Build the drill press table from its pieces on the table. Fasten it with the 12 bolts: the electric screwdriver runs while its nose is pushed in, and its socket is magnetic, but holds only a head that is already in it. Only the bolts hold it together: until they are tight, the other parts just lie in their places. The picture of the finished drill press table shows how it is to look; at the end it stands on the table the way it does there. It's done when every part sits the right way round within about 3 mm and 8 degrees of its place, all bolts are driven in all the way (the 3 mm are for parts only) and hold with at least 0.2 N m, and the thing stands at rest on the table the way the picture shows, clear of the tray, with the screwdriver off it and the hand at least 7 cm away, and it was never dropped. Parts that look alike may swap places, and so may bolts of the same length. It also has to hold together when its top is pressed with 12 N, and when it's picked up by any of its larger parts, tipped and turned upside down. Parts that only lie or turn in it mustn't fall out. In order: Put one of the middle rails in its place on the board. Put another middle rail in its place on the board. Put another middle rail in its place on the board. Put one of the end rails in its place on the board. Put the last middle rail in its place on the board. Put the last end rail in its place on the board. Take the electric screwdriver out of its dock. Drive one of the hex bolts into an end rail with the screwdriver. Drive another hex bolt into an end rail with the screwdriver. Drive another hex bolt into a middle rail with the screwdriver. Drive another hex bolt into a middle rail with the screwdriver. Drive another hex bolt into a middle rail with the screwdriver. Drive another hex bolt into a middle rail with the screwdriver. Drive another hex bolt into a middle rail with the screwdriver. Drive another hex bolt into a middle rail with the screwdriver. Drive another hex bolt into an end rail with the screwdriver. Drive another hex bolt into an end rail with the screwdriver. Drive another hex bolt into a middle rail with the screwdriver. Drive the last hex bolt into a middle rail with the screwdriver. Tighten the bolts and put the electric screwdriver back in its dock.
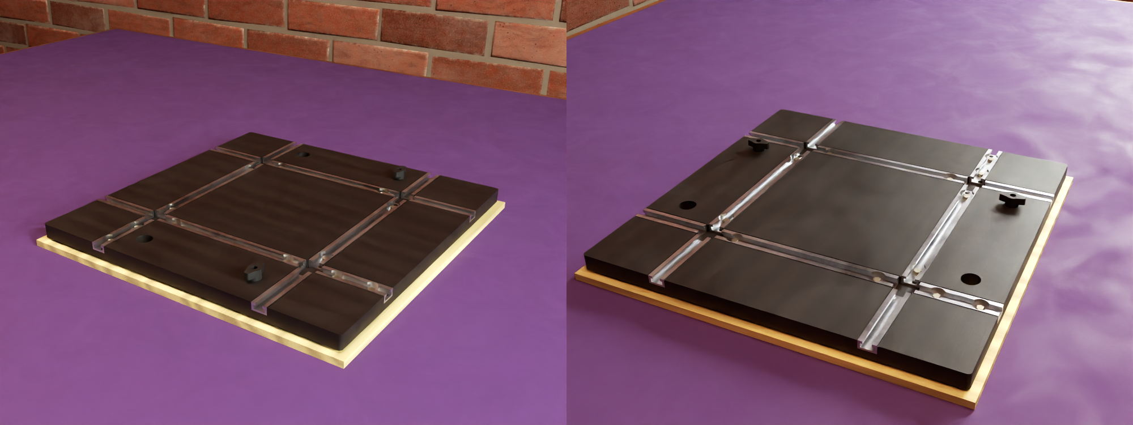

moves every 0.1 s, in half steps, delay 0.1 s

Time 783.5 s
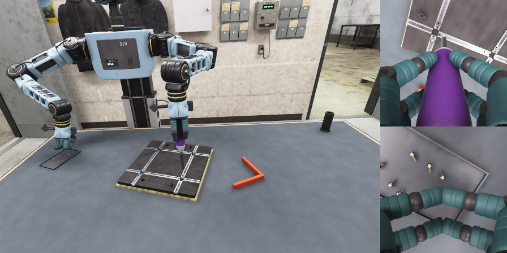C527 R344628456481598496486501599000t519494608i519505607m481504608r481494609e296545497 L487586402500600499491501600011t520513630i519486630m481492628r481509628e516531474

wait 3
Li499520490
hold
hold
Li499520490m499514493r499486493
Li499520490m499514493r499486493
Li499520490m499514493r499486493
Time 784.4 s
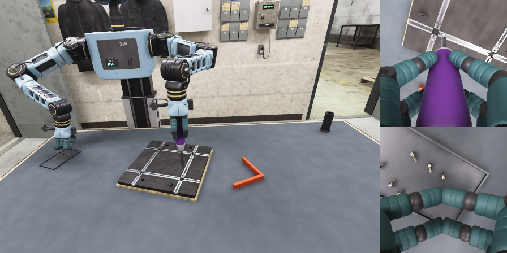C527 R344629456481598496486501599000t519494608i519505607m481504608r481494609e296545497 L487585402500600500491500600011t520513630i519486630m481492628r481509628e516530473

Li499520490m499514493r499486493
Li499520490m499514493r499486493
Li499520490m499514493r499486493
Li499520490m499514493r499486493
Li499520490m499514493r499486493
Li499520490m499514493r499486493
Lt499487494i499520490m499514493r499486493
Li499520490m499514493r499486493
Li499520490m499514493r499486493
Li499520490m499514493r499486493
Li499520490m499514493r499486493
Li499520490m499514493r499486493
Li499520490m499514493r499486493
Li499520490m499514493r499486493
Li499520490m499514493r499486493
Li499520490m499514493r499486493
Li499520490m499514493r499486493
Li499520490m499514493r499486493
Li499520490m499514493r499486493
Li499520490m499514493r499486493
Li499520490m499514493r499486493
Li499520490m499514493r499486493
Li499520490m499514493r499486493
Li499520490m499514493r499486493
Li499520490m499514493r499486493
Li499520490m499514493r499486493
Li499520490m499514493r499486493
Li499520490m499514493r499486493
Li499520490m499514493r499486493
Li499520490m499514493r499486493
Li499520490m499514493r499486493
Li499520490m499514493r499486493
Li499520490m499514493r499486493
Li499520490m499514493r499486493
Li499520490m499514493r499487493
Li499520490m499514493r499487493
Li499520490m499514493r499486493
Li499520490m499514493r499486494
Li499520490m499514493r499487494
Li499520490m499514493r499486493
Li499520490m499514493r499486493
Li499520490m499514493r499486493
Li499520490m499514493r499486493
Li499520490m499514493r499486493
Li499520490m499514493r499486493
Li499520490m499514493r499486493
Li499520490m499514493r499486493
Li499520490m499514493r499486493
Li499520490m499514493r499486493
Li499520490m499514493r499486493
Li499520490m499514493r499486493
Li499520490m499514493r499486493
Li499520490m499514493r499486493
Li499520490m499514493r499486493
Li499520490m499514493r499486493
Li499520490m499514493r499486493
Li499520490m499514493r499486493
Li499520490m499514493r499486493
Li499520490m499514493r499486493
Li499520490m499514493r499486493
Li499520490m499514493r499486493
Li499520490m499514493r499486493
Li499520490m499514493r499486493
Li499520490m499514493r499486493
Li499520490m499514493r499486493
Li499520490m499514493r499486493
Li499520490m499514493r499486493
L495496505500498502500i499520490m499514493r499486493
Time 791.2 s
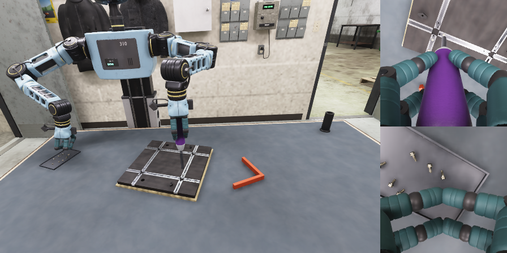C527 R344629456481598496486501599000t519494608i519505607m481504608r481494609e296545496 L487585402500600500491500600011t521513630i519486630m481492628r481509629e516531473

R497498504500502500500 L488496510501492506500i499520490m499514493r499486493
R497498504500506500500 L474494519501484513500i499520490m499514493r499486493
R497496505500510500500 L461492529504476519500i499520490m499514493r499486493
R496496507500516500500 L445492538507468526500i499520490m499514493r499486493
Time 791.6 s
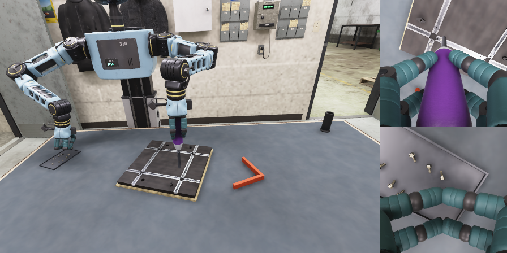C527 R344628456480598497488501599000t519494608i519505607m481504608r481494609e296545497 L484585403495600500485499599011t521513630i519486630m481492628r481509629e517531474

R496494509500518500500 L429492546509458535500i499520490m499514493r499486493
R496494509500522500500 L417498554514452540500i499520490m499514493r499486493
R496494509500522500500 L410502559520448543500i499520490m499514493r499486493
R496496509500520500500 L407506562524448544500i499520490m499514493r499486493
